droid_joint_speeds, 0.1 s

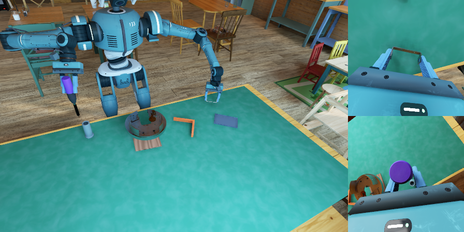R joints 108 72 -94 125 -111 87 -107, 462 -332 341, 54 -20 -82, -35 -94 0, 35. L joints 47 75 -71 81 -96 62 -27, 410 507 34, 5 -3 -100, -54 -84 0, 72. Torso joints 418. Base. Camera 1318 -270 876, -66 36 -66, 43 90 6

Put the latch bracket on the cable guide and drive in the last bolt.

[0.00, 0.00, 0.00, 0.00, 0.00, 0.00, 0.00, 0.99, 0.17, 0.00, 0.05, 0.47, -0.26, 0.31, 0.28, 0.43, 0.000, 0.000, 0.000, 0.00]
